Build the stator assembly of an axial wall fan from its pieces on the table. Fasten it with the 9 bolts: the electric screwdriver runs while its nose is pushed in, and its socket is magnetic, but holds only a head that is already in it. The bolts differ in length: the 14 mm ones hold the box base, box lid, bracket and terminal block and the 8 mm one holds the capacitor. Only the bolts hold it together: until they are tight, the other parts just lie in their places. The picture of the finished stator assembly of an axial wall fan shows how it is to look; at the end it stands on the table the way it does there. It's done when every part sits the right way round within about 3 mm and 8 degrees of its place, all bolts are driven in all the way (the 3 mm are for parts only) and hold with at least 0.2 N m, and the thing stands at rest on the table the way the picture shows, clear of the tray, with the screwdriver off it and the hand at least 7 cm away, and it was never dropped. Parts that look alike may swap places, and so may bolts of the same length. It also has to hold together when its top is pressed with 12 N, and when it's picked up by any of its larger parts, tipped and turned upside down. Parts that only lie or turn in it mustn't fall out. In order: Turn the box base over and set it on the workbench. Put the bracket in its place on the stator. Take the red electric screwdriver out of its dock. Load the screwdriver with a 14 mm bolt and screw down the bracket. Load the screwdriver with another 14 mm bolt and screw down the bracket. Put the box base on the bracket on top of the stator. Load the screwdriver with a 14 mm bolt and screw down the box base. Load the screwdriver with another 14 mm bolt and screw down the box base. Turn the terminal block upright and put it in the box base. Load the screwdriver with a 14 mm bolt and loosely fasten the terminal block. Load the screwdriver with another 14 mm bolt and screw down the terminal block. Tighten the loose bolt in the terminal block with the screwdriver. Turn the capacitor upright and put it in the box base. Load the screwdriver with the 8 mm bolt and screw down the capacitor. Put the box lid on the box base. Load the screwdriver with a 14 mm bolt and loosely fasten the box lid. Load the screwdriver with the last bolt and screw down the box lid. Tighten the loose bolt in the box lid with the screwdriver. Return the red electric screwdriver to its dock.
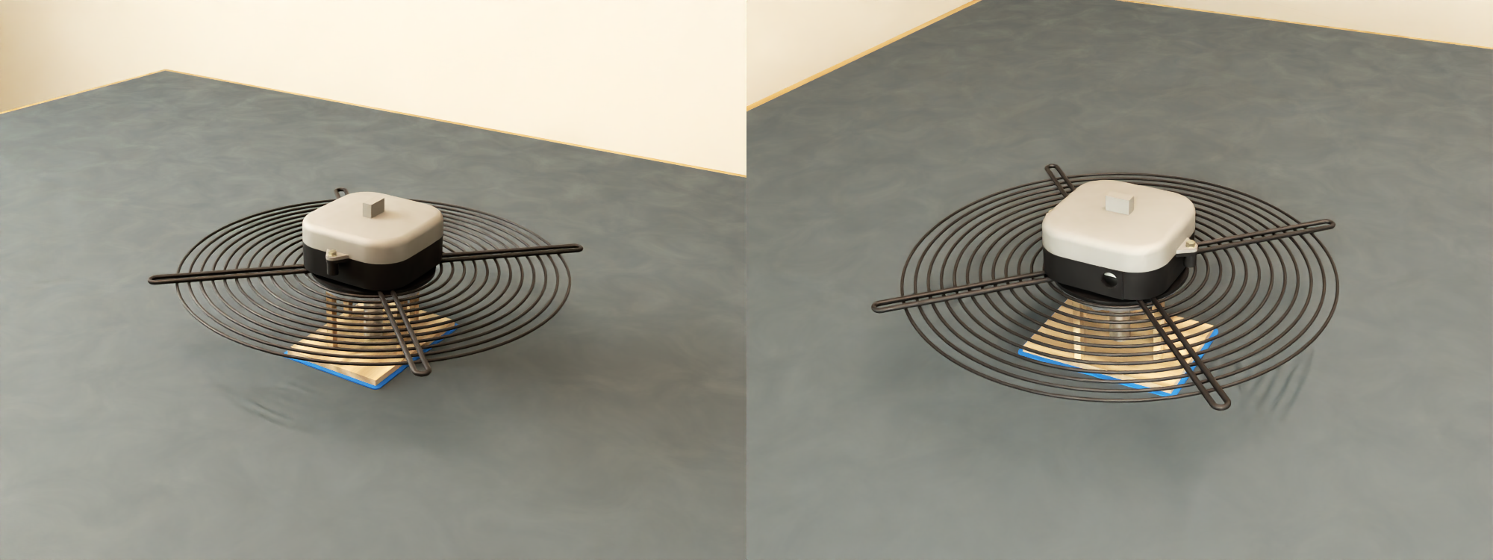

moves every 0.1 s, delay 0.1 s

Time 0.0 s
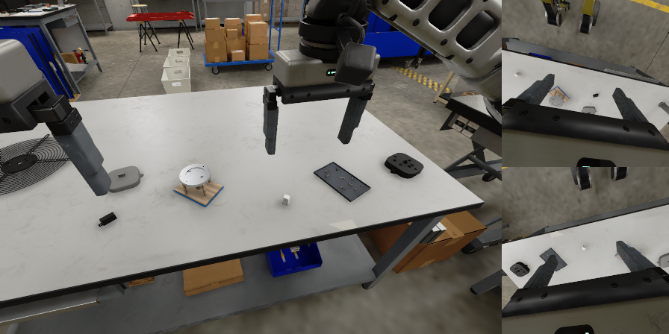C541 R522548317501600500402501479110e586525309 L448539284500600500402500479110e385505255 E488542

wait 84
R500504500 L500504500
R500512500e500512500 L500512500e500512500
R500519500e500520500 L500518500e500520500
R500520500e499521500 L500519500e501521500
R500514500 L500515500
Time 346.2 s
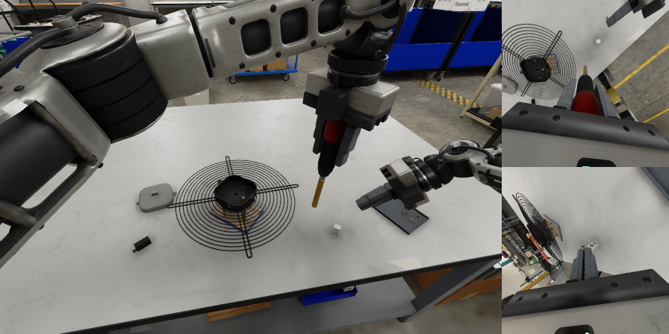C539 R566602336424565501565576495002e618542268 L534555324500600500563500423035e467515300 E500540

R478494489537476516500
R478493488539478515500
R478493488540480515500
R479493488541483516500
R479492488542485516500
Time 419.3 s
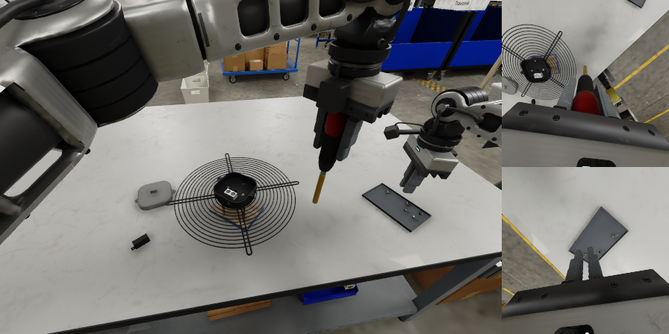C539 R600596344500600499520501598011e615538274 L534552324501600501563500422035e467510299 E500540

R524521499500507499503
R512528500500504499500
R503532501501501500495
R500527500
R500519500500500500500
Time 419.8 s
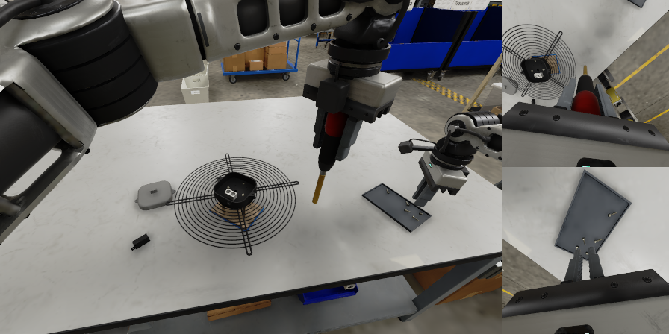C539 R610609344500600499531501595007e615542273 L534552324501600501563500422035e467510299 E500540

R500509500
R499503500
hold
hold
hold
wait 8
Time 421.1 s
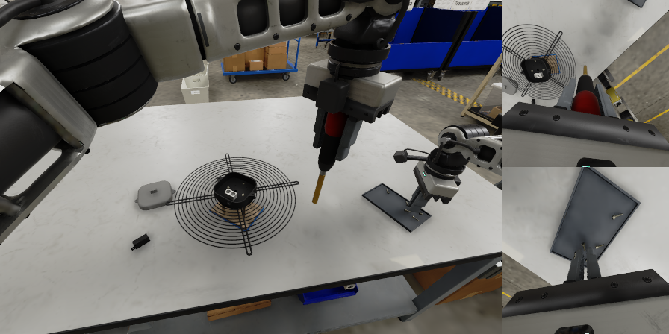C539 R610614344500600499531501595007e614544274 L534552324501600501563500422035e467510299 E500540

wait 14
R501504500
R501508500501500499500
R501510499
R501509499
R501505499
R500502499
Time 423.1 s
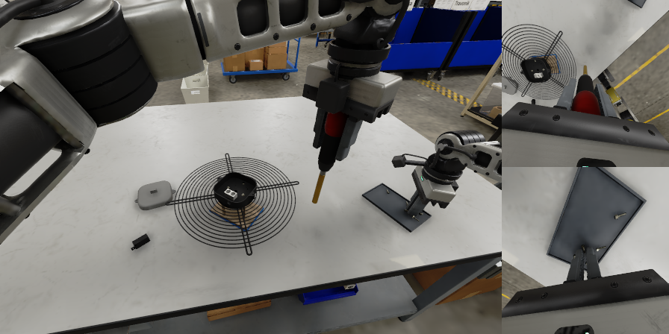C539 R611618344501600499531500595007e614546274 L534552324501600501563500422035e467510299 E500540

hold
hold
R500502499500500500493
hold
R500502500
hold
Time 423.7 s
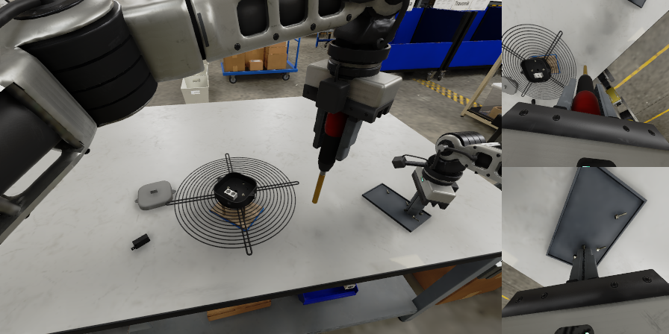C539 R611618344500600500531500595001e614546274 L534552324501600501563500422035e467510299 E500540

hold
hold
R500503500
hold
hold
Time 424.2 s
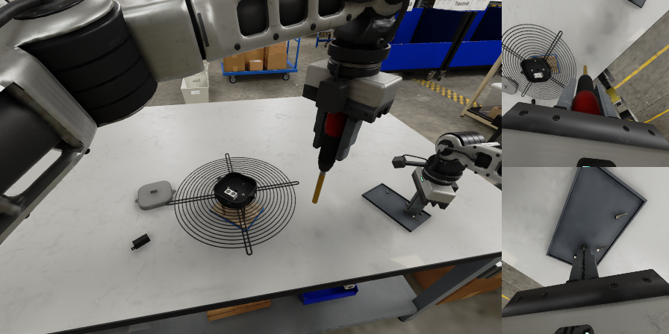C539 R611618344500600500531500595002e614546274 L534552324501600501563500422035e467510299 E500540

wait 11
R500501500
R500493500
R498482500500500501500
R489472497500499506500
R478470493500497513500
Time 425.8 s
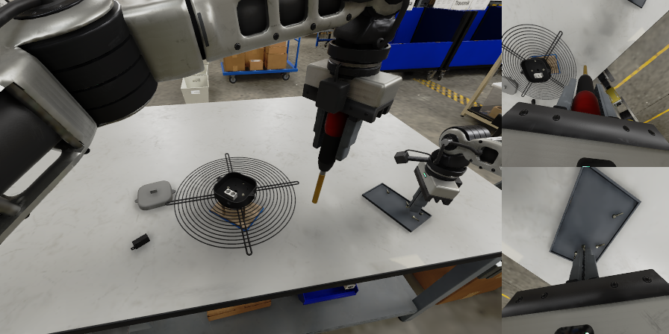C539 R610613343499600500531500595002e615545273 L534552324501600501563500422035e467510299 E500540

R464478490500495522500 L500499500
R452486487501494530500
R446490486502493533500
R445489486503493534500
R443488486504494535500
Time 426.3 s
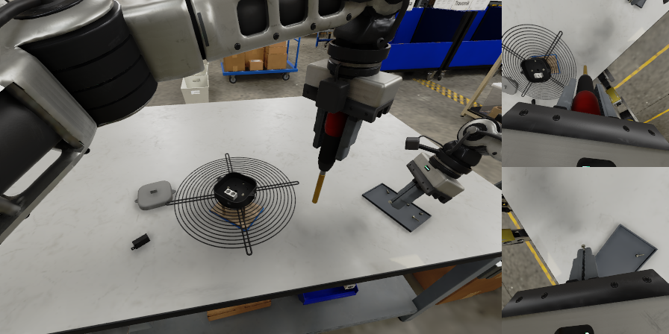C539 R587603337454589500518510598002e619544267 L534552324501600501563500422035e467510299 E500540

R443488485505495535500
R444486485506495534500e502515490
R445485484506496534500
R447484484506497534500
R449484484506497533500
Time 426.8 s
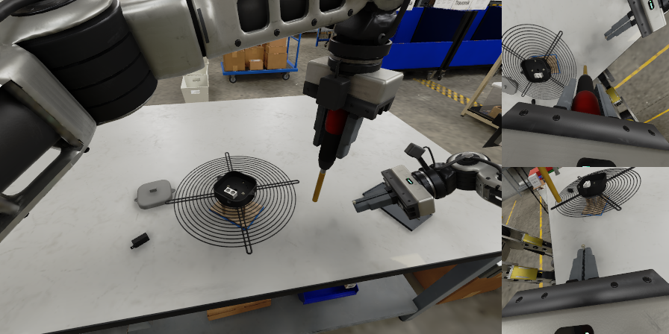C539 R557595329410544500503507600002e620551261 L534551324501600501563500422035e467510298 E500540

R454488488505498526500
R461493492503499517500
R470496496502500509500
R480497498
R490498499
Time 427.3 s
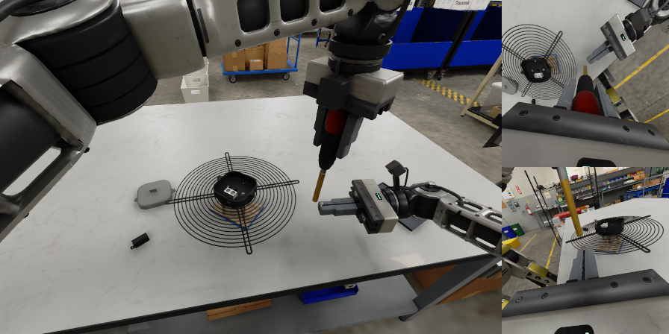C539 R536590324401510500500500600002e616563260 L534551324501600501563500422035e467510298 E500540

hold
hold
R500500500
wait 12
R497498499
R492495497
R492494497
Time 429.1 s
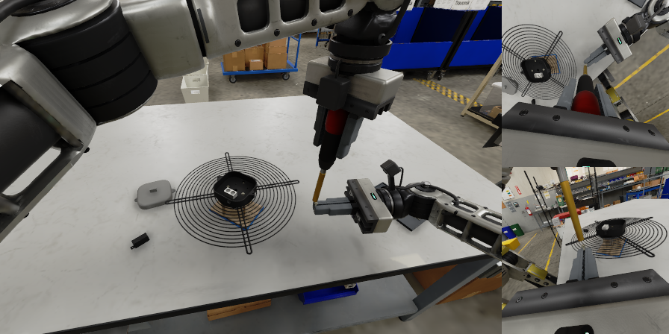C539 R534589324401511500500500600002e615563260 L534551324501600501563500422035e467510298 E500540

R497495498
R500496499
R501497500
R501497501
R500498502
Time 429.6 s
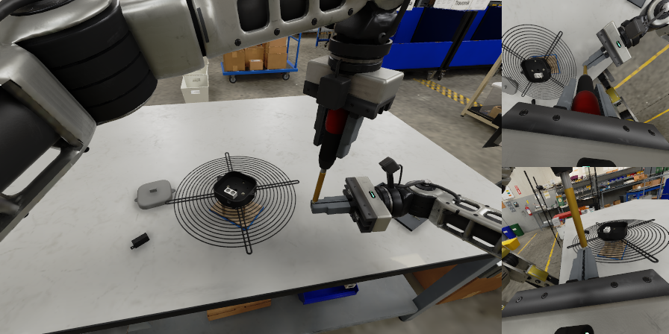C539 R532587323401511500500500600002e616563260 L534551324501600501563500422035e467510298 E500540

hold
R499499499
R500499498
R502499498 L500501500500499500500
R502499499 L500501500500490500500
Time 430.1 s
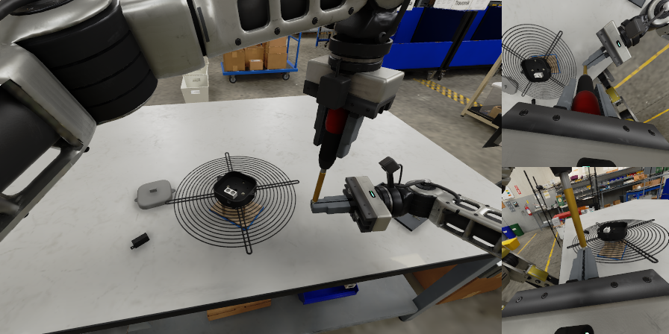C539 R532587323401511500500500600002e616562260 L534550324501600501563500423035e467509298 E500540

R502499501 L500501500500477500500
R500499502 L500500500500469500500
R498499501 L500500500500468500500
R498499499 L500501499499468500500
R499499498 L500501499499467500500
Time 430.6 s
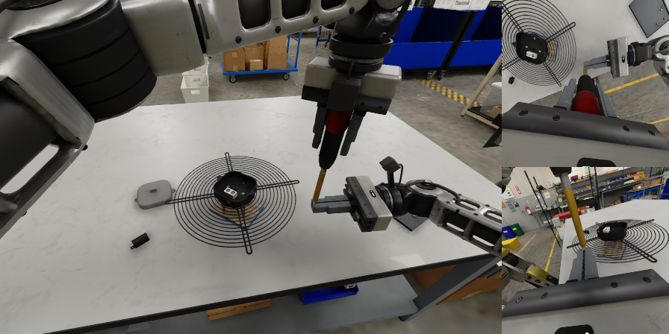C539 R532587323401511500500500600002e616563260 L534551324500600501591500459035e467509298 E500540

R501499498 L500501499500467500500
R502499499 L500500500500468500500
R501498501 L500500500500468500500
R500499502 L500501500500467500500
L500501499500468500500
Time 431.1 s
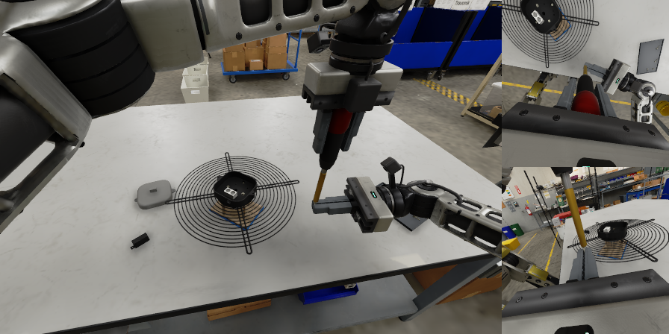C539 R533587323401511500500500600002e616562259 L534551324500600501598500519035e467507298 E500540

R499499500 L500501499500468500500
R500498499 L500500499500468499500
L500500500499468499500
L500500501499483500500
R500499501 L500501501500504500500
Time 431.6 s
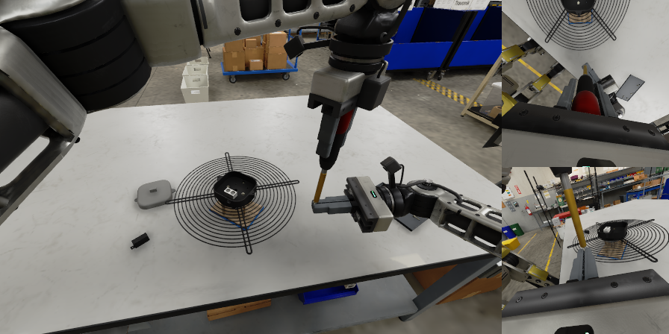C539 R533587323401511500500500600001e616562259 L534551324500600500571500570035e467506297 E500540

L500501500501507500500
R499498500 L499500500500496500500
L500500500500495500500
R501498500 L500500499500505500500
R501499500 L500501499500506500500
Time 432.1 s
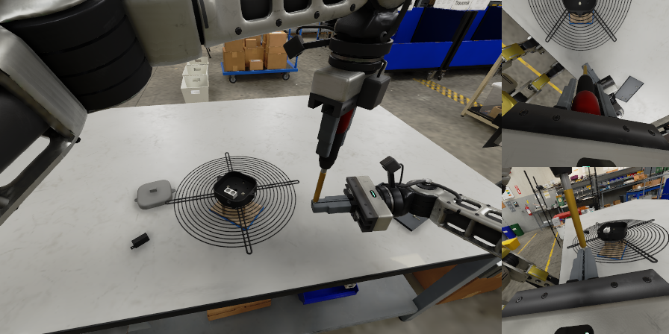C539 R533587323401511500500500600001e616562260 L534550324500600500573500568035e467506297 E500540

L499501500500499500500
R500500500
R500501500 L499501500500500500500
hold
hold
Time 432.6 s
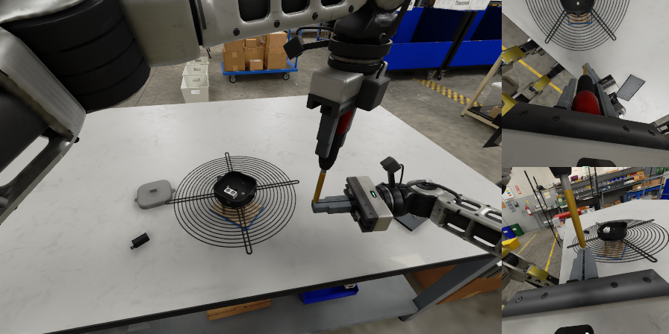C539 R533587323401511500500500600001e616562260 L533551324500600500575500567035e467506297 E500540

R500500500
hold
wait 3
R500501500
R500501499
R500499499
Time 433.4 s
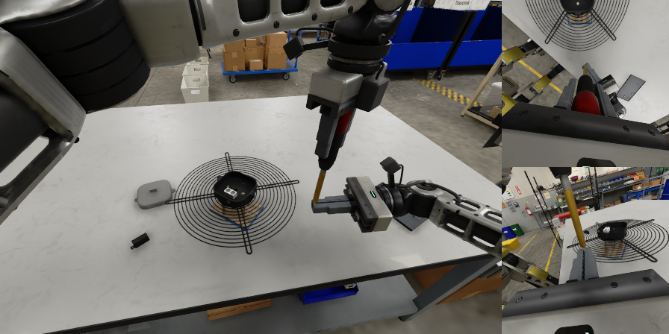C539 R533587323401511500500500600002e616563260 L533551324500600500575500566035e467506297 E500540

R500497499
R499498499
R500499498
R501500499
R502499501
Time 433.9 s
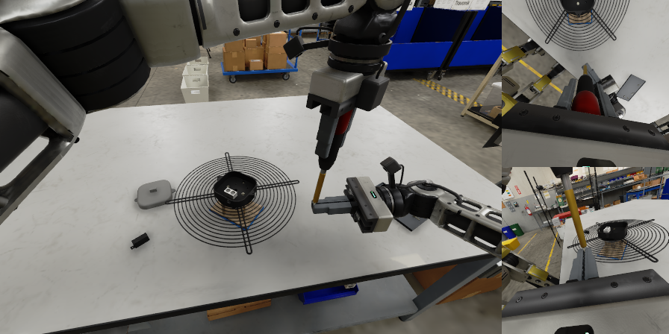C539 R533587323401511500500500600002e616562259 L533551324500600500575500566035e467506297 E500540

R501499503
R499498503 L500500500500505500500
R498499500 L500500500500518500500
R498499498 L501500500500528500500
R500499498 L501500500500532500500
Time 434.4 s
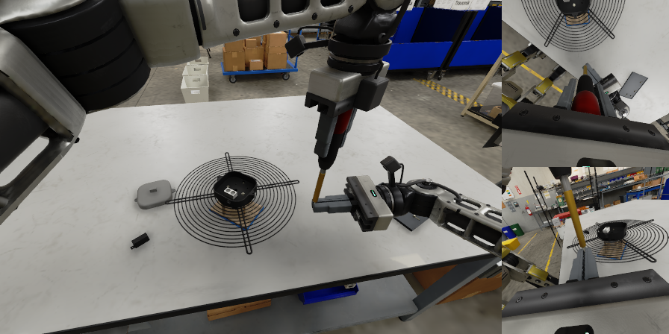C539 R533587323401511500500500600002e616563260 L533551324500600501582500557035e467506297 E500540

R501499498 L501500500500533500500
R501499499 L500501501501533499500
R500500501e499497503 L500501501501532500500
R498500501 L500500501501532500500
R498500501 L500499500501532500500
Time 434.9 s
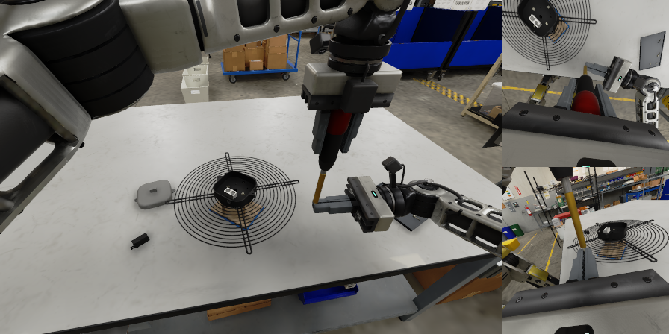C539 R533587323401511500500500600002e616562260 L533551324500600500600500500035e467508298 E500540

R498501499 L500499499501532500500
L500499500500533499500
R500500498 L501499500500533499500
R501500499 L501499501500532499500
R500500500 L501499500501532500500
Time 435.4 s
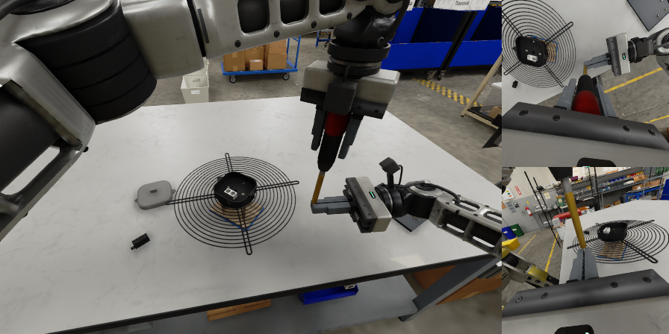C539 R532587323401511500500500600001e616562260 L533552323500600500582500443035e467509298 E500540

L500499500501524500500
L500499500501504500500
L500499500501492499500
L500499500500500499500
L500498500500506500500
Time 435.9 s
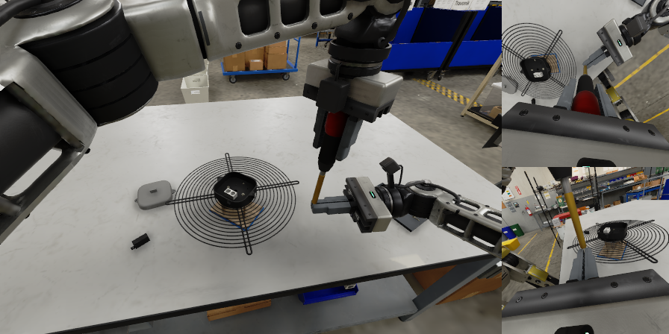C539 R533587323401511500500500600002e616562260 L533552323500600500564500424035e467510299 E500540

L500499500500499500500
R500499500 L500499500501494500500
L500499500501498499500
R500500500 L500499501500502499500
L500499501
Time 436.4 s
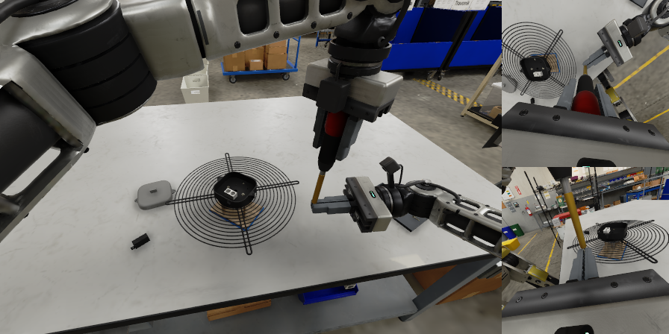C539 R533587323401511500500500600002e616562260 L533551323501600501564500423035e466510299 E500540

R499501499 L500499500501499500500
R499501499 L500499500501499500500
hold
R500501500
hold
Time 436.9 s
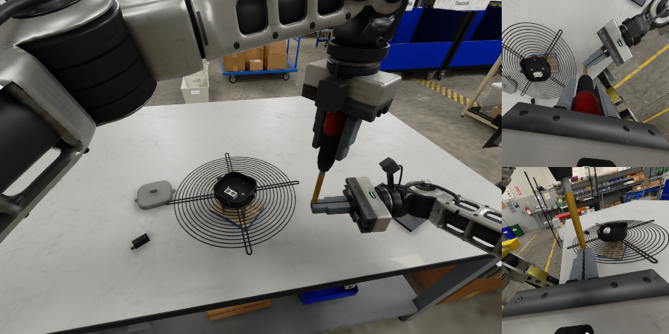C539 R532587323401510500500500600002e616562260 L533552323501600500564500423035e466510299 E500540

hold
L500498500
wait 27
R500501500500500500514
R500501500500500500512
R500500500
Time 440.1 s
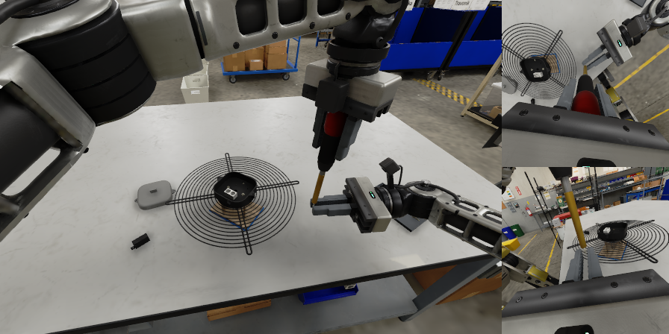C539 R532588323401510500500500600016e616562260 L533552323501600501564500423035e466510299 E500540

hold
R505499500 L495497502
R516498500500500499500 L483492506
R528500502496499495500 L472490510
R537505504488498486500 L464493513
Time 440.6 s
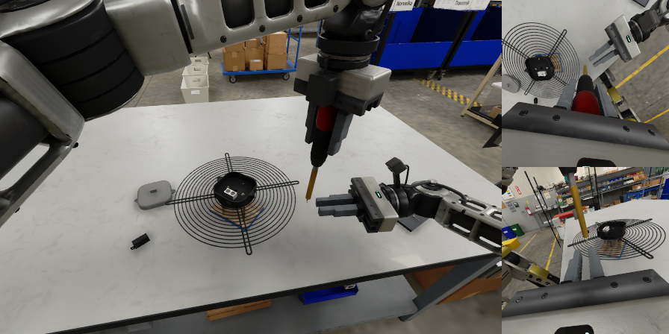C539 R537587323401512500500501600014e617562259 L528549325501600501564500423035e463509299 E500540

R544509506481498477500 L460497515
R548510508477499470500 L457500516
R549511509475501465503 L457501517
R550512508476504463500 L458502517
R551512507478507462495 L460505516
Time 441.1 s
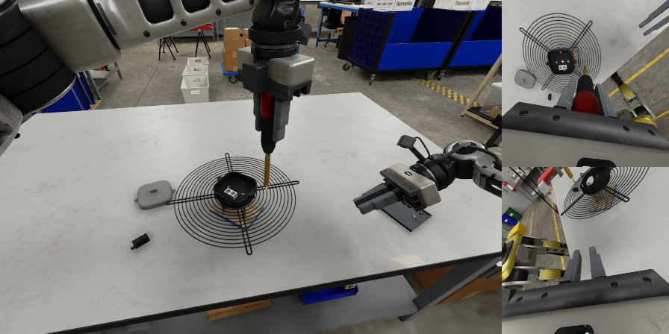C539 R562592327418556486509537592017e619550264 L507549334501600501564500423035e445510302 E500540

R551510507480510462500 L463511516
R551507508483512461500 L468513514
R552507509486513460500 L477511510
R553506509490514459500 L486506506
R553507509493514459500 L495502502
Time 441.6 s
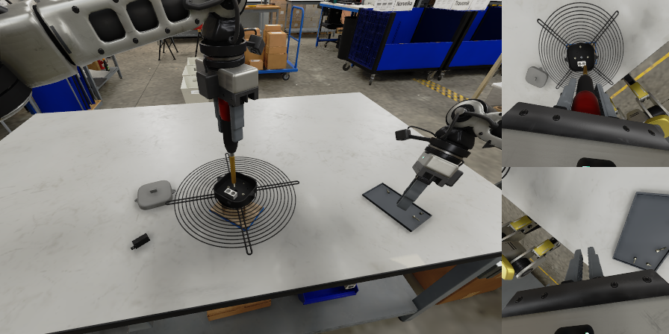C539 R590597331469591473558540570012e616541273 L490555341501600501564500423035e431514302 E500540

R548509509496513463503 L499500500
R539514509499511469500e489496514
R527520507500508477496
R513527503501504487500
R504529501
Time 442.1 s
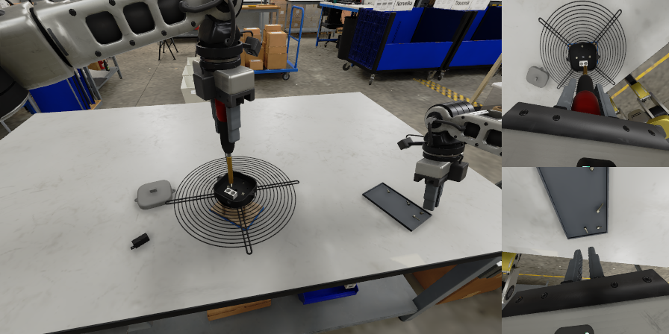C539 R611604335516594470585503553011e610537281 L489555341501600501564500423035e430514302 E500540

R501524500500500499500
R500515500
hold
R500501500
hold
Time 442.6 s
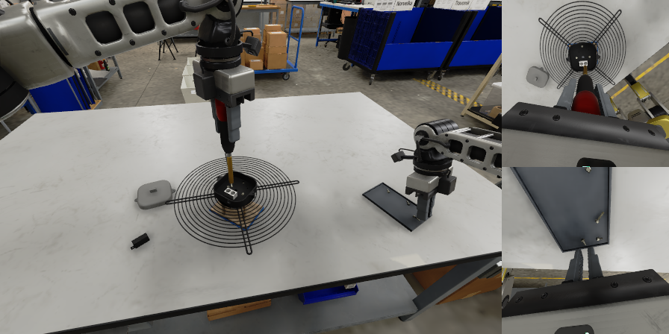C539 R612612335518594470585501553011e608542282 L489555341501600501564500423035e430514302 E500540

hold
hold
hold
hold
hold
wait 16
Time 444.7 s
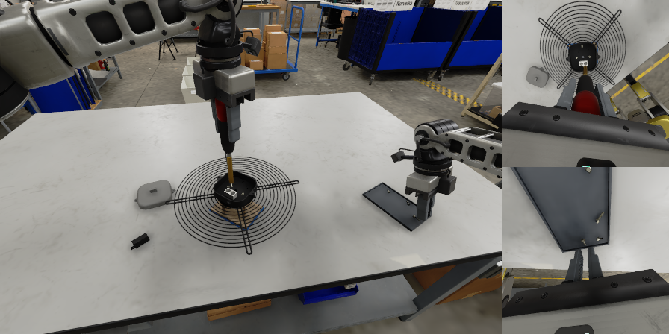C539 R612612335518594470585501553011e608542282 L489555341501600501564500423035e430514302 E500540

L500500500
L501505501
L501510501
L501512500
L501511500
L501506500
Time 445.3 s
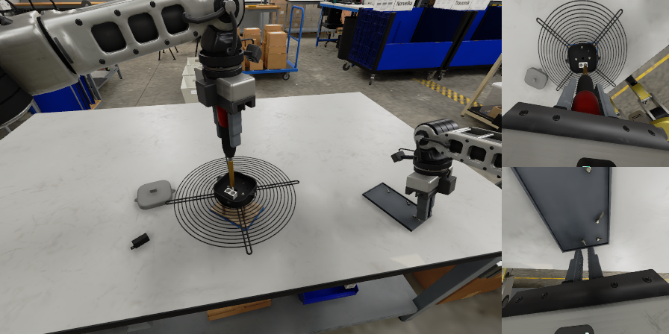C539 R612612335518594470585501553011e608542282 L490559342501600501564500423035e430516302 E500540

hold
hold
hold
hold
hold
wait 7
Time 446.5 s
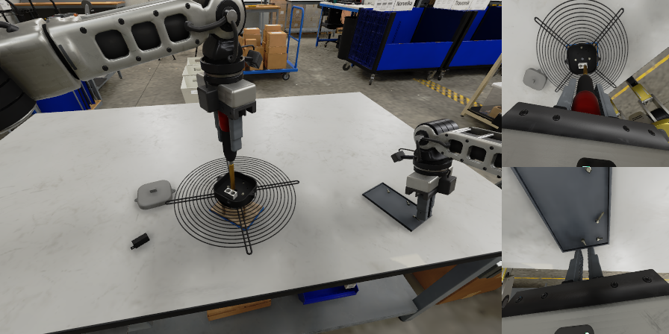C539 R612612335518594470585501553011e608542282 L490560342501600501564500423035e430517302 E500540

hold
hold
hold
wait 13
L499501499
L499503499
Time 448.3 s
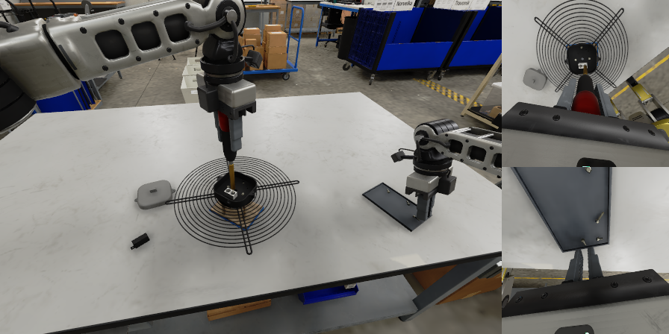C539 R612612335518594470585501553011e608542282 L490560342501600501564500423035e430517302 E500540

L499503499
L500502500
L500501500
L501501499
hold
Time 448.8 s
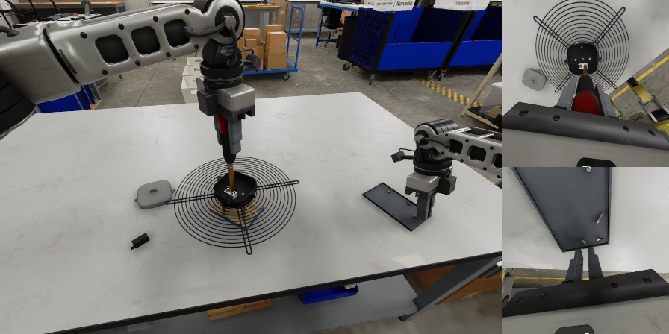C539 R612612335518594470585501553011e608542282 L489562342501600501564500423035e429517302 E500540

L500500500
hold
hold
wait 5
L500500500
L500502501
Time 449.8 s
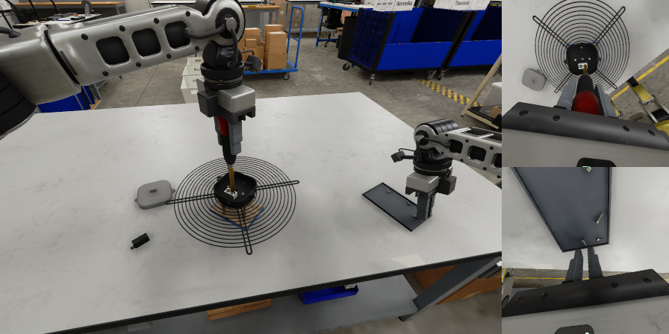C539 R612612335518594470585501553011e608542282 L490562341501600501564500423035e429518302 E500540

L500503501
L500502500
L500501500
hold
L500500500
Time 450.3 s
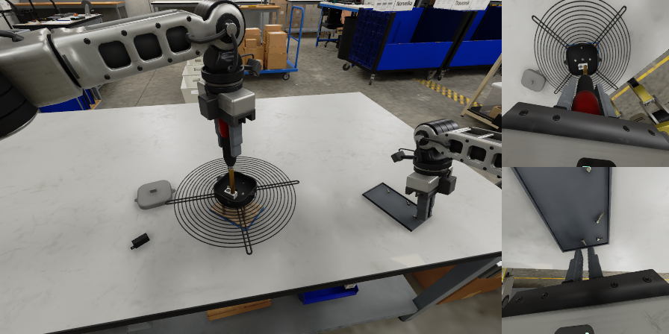C539 R612612335518594470585501553011e608542282 L490564342501600501564500423035e429518302 E500540

hold
L500499499
hold
hold
hold
L500500500
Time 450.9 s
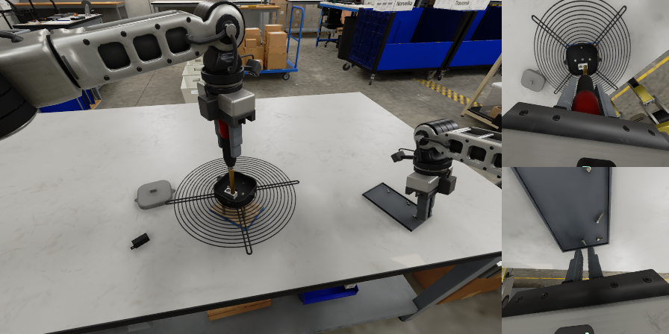C539 R612612335518594470585501553011e608542282 L489564342501600501564500423035e429519302 E500540

L500502500
L500504500
L500505500
hold
hold
L500504500
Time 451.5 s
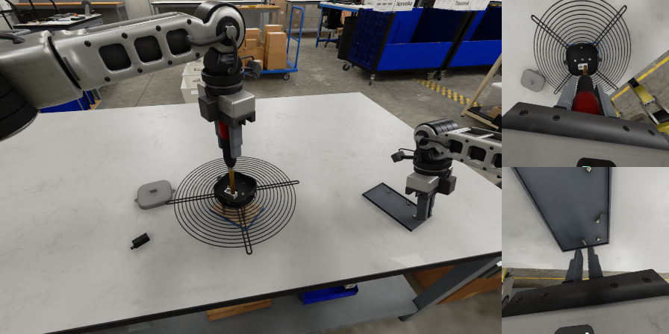C539 R612612335518594470585501553011e608542282 L490564342501600501564500423035e429519302 E500540

hold
hold
L500504501
hold
hold
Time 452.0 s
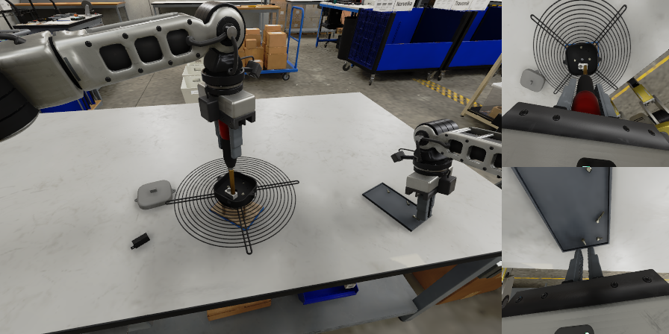C539 R612612335518594470585501553011e608542282 L490565342501600500564500423035e429519303 E500540

hold
hold
hold
hold
hold
